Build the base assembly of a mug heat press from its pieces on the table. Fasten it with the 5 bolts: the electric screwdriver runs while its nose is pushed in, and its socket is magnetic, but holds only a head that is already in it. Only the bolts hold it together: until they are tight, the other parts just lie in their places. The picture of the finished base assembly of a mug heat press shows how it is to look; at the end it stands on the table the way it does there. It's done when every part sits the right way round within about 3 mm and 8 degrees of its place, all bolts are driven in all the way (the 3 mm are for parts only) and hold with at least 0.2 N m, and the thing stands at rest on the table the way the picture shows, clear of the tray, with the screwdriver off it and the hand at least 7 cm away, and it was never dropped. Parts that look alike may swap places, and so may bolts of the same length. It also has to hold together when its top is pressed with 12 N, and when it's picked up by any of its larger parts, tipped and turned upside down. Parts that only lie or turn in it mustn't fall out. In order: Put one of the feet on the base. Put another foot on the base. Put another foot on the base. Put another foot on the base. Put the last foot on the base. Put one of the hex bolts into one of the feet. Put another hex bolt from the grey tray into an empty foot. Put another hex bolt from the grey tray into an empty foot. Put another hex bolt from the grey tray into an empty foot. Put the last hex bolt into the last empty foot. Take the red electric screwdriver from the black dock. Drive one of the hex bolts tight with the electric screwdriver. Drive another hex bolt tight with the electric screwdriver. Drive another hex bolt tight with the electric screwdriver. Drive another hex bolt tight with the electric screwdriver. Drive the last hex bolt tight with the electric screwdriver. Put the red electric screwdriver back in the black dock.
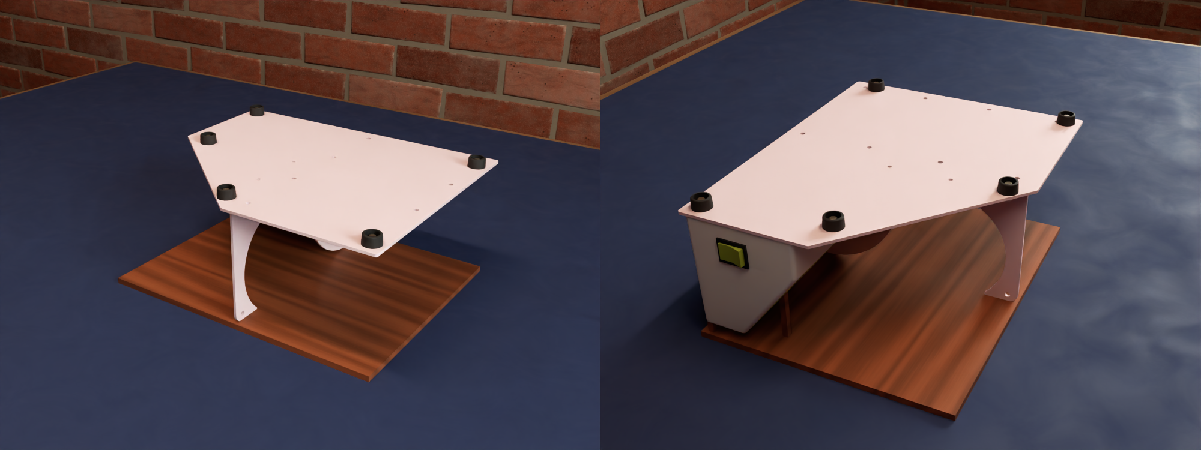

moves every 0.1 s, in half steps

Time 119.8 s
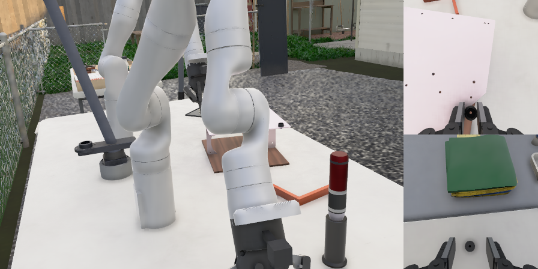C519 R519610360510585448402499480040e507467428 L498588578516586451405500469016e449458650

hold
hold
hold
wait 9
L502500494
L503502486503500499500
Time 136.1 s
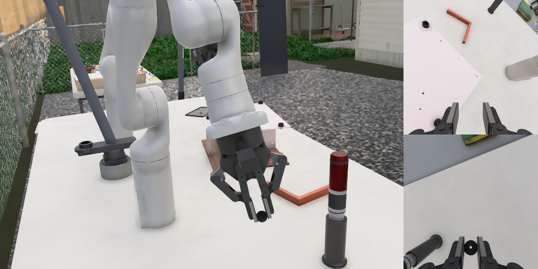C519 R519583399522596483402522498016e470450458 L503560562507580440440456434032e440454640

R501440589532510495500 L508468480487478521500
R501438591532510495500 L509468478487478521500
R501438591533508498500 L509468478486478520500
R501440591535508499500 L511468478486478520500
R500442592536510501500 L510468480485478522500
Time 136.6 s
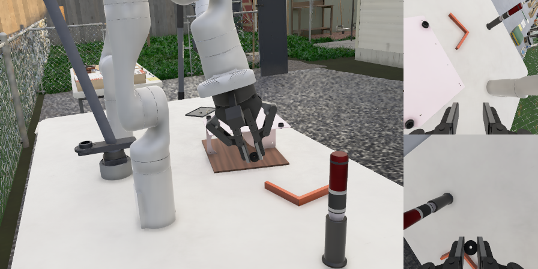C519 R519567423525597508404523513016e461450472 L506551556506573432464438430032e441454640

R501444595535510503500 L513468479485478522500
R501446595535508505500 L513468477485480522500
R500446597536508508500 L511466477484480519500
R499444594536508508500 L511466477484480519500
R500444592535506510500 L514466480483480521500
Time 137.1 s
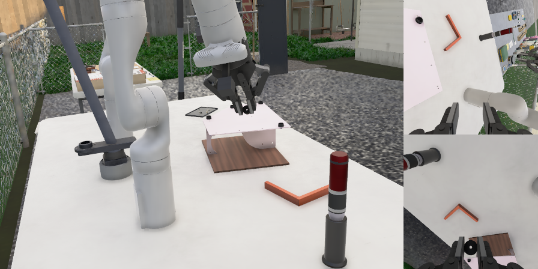C519 R519552448522591534405513528016e457451479 L509541550506564424492424435032e443455640

R499444594534506511500 L515468478480480522500
R498446598535506514500 L515468478481482520500
R498448598535506516500 L515468478481482520500
R497450594535506516500 L516468481481482520500
R498452596534506518500 L516470481479482520500
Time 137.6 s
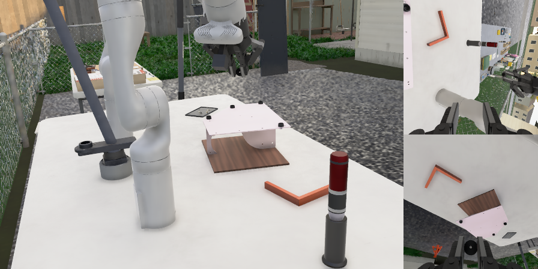C519 R518538474515580558407492535016e454451481 L514532544509552415519415450032e445456642

R500458599535504520500 L519470480479482522500
R498462598534504522500 L519472480479484522500
R498464598532502523500 L521474480477484519500
R498464598531502525500 L520474482477486519500
R498466596531502525500 L518474481477486521500
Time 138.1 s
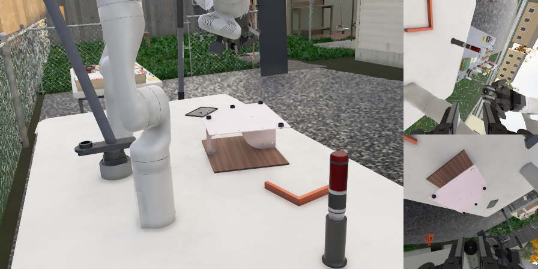C519 R517527501502562578413463532016e453451479 L519524539513537408541414471032e450458644

R500470586528502522500 L516478482477488519500
R502476572522500520500 L512484485481490514500
R502482550518500516500 L512488492487492510500
R501488530512502509500 L505492493493494506500
L501496496497498503500
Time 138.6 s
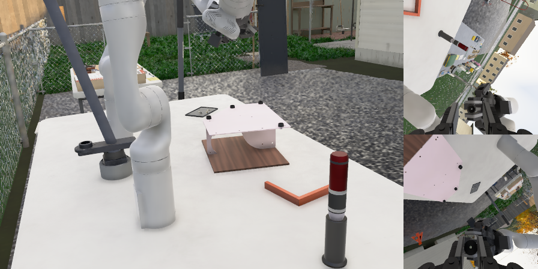C519 R517521518494547588420445524016e456450476 L523520535517526405554417487032e453459647

hold
hold
R500500500
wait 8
L499500497
L498498493
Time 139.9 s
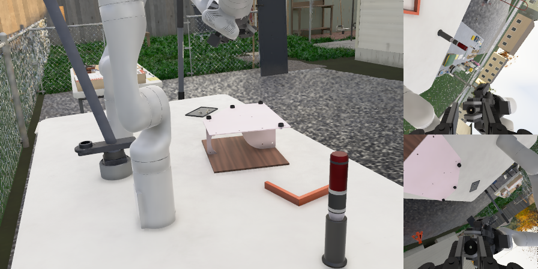C519 R517521518494547588420445524016e455450476 L523520535517525405554417488032e454460647

L495498485
L493498476
L490500470
L488498465
L491498468
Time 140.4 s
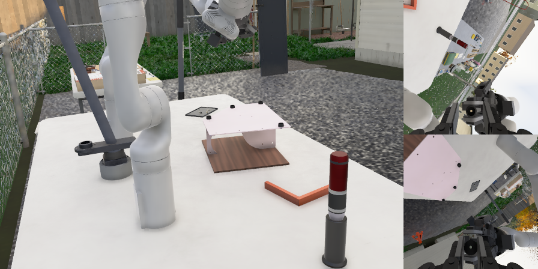C519 R517521518494547588420445524016e455450476 L521520529517525405554417488032e454459644

L493500476
L496500483
L496500490
L497498492
hold
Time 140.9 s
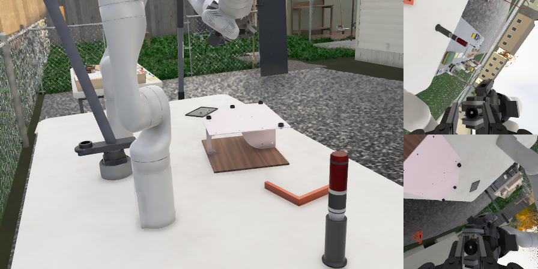C519 R517521518494547588420445524016e455450476 L520520524517525405554417488032e455459643

hold
L502500501500500500468
hold
hold
hold
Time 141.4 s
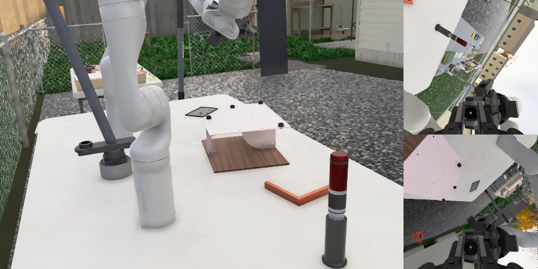C519 R517521518494547588420445524016e455450476 L520519524517525405554417488016e455459643

hold
hold
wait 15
R500500500500500500516
hold
hold
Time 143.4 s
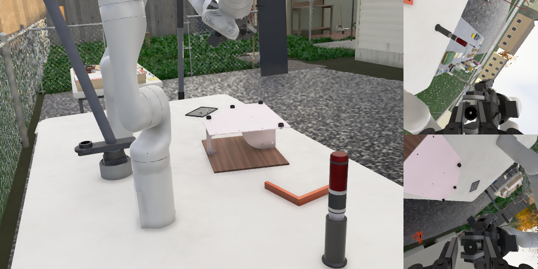C519 R517521518494547588420445524032e455450476 L520519524517525405554417488015e455459643

hold
R501500498 L499500502
R498500493
R497500486 L500502504501500498500
R496500473 L499506508503500497500
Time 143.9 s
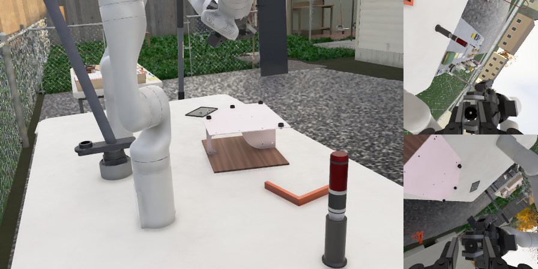C519 R517521516494547588420445524032e456450476 L520520525517526405553416487015e455459643

R497502460496498499500 L496512509507502494500
R503508449489494496500 L494520510513506490500
R512514442484492492528 L490528509517510485500
R523518436480490490500 L486534507523512481500
R528522434477488489500 L484540507526512478500
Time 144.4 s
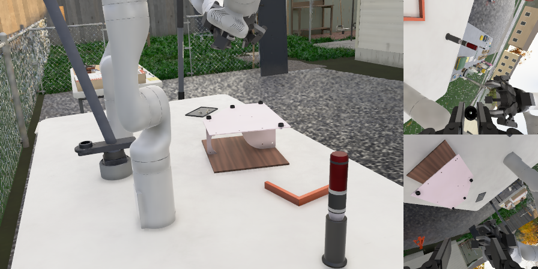C519 R520524501493558581415453526061e460450472 L517527527514537408541413471015e453458641

R531524433473488487500 L486540509527512476500
R533524433471488486500 L486540509526512478500
R531522433471486486500 L484540509526514478500
R531520433472484489500 L482540508526514478500
R531520433472484489500 L484538509526514478500
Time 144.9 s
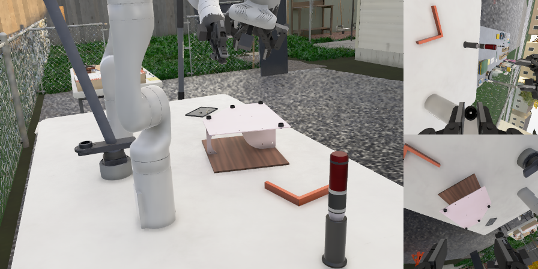C519 R528530482491577564408470524060e466450467 L512538529513554417517416448015e449456637

R530520435473484487500 L486540507524516477500
R530522435473484487500 L488540508525516475500
R530524435473484487500 L486540509524516477500
R530522436472482489500 L486540509524516477500
R531520437472482489500e510502485 L486542509524516477500
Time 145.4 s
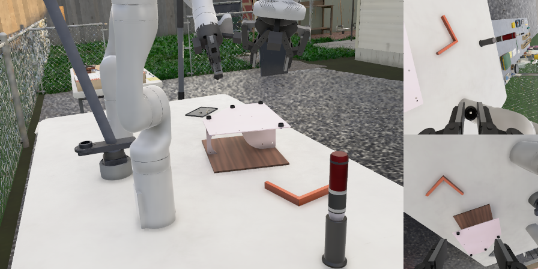C519 R536536464492590542402485514060e471450463 L508550531515568428490429430015e446455632

R531520437472482489500 L487540510524518477500
R530520436474482490500 L486538509522518477500
R531522439474480490500 L484538509522518477500
R531520439474480490500 L482540508524518477500
R527518442474480490500 L486540509524516477500
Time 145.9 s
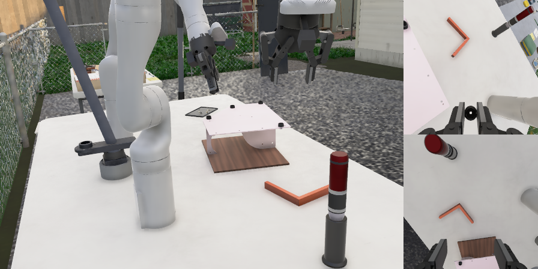C519 R544541447495598519400495499060e474451459 L504561534519578441464450421015e444454628

R525518441474480490500 L484540509521518478500
R527520442473480492500 L484538509521518478500
R529520443473480492500 L484538509522518477500
R529520443475478492500 L484536507522518477500
R528518440475478492500 L486538507522518477500
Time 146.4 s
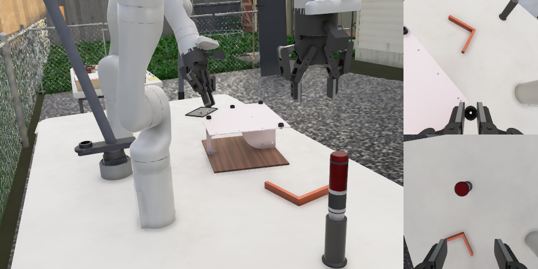C519 R550546432500600499402500483060e477451458 L500571536526584452444472422015e442453621

R527520442474478494500 L487538510521520478500
R528520446474478494500 L487538510521518480500
R525526452477482493500 L491540507518514481500
R521532459481486494500e504502491 L495542502515512484500
R513536473486490497500 L500540500510508491500
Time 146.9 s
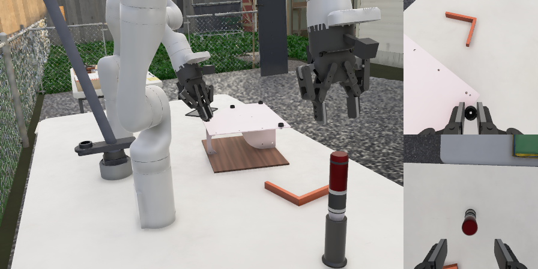C519 R557552418507598479406499466060e479452456 L498582538534586462430496429015e439454610

R508534484493492497500 L503534497506504496500
R504526495 L503526499
R500518500498500499500 L500516500501500498500
R500508500 L501506498
hold
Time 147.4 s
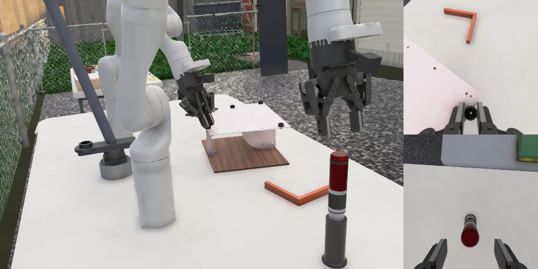C519 R558558416508597476407499463060e481452454 L499588538536586463428500430015e441456604

hold
hold
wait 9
L504502495
L510504491502500501500
L515506484503500499500
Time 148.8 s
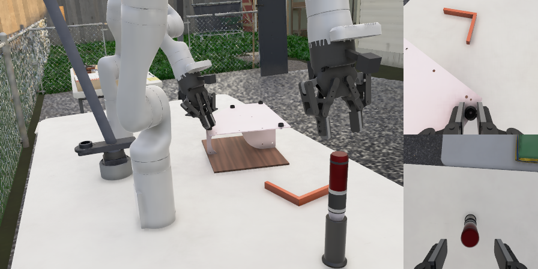C519 R558558416508597476407499463060e481452455 L500588537535586464428500430015e442456603

L516506481503500499500
L512508485
L509506493
hold
hold
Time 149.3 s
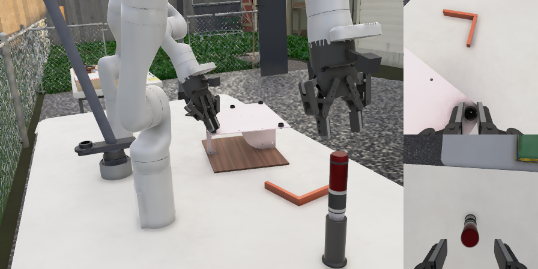C519 R558558416508597476407499463060e481452455 L502590534536586465428501430015e444458599

hold
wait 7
L501500498
L499500497499500502500
L499500497
hold
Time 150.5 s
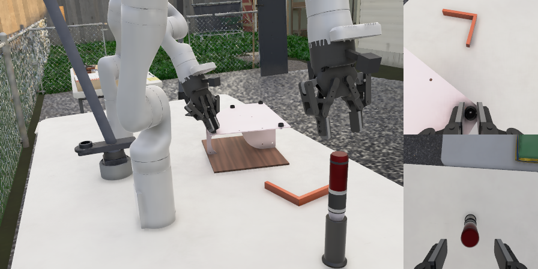C519 R558558416508597476407499463060e481452455 L502590533535587464428500430015e445458600

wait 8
L500504500
L500508500
L500508500
L500504500
hold
hold
hold
hold
hold
hold
hold
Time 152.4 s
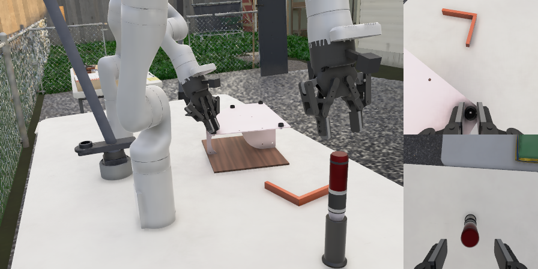C519 R558558416508597476407499463060e481452455 L502591533535586464428500430015e445458599

L500504500500500500516
hold
hold
hold
hold
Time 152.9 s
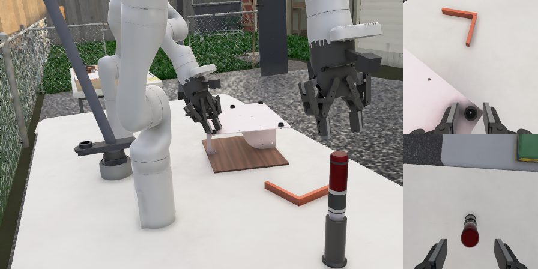C519 R558558416508597476407499463060e481452455 L502591533535586464428500430032e446458599

L500494500
L500486500
L501474498
L501468498
L500468500
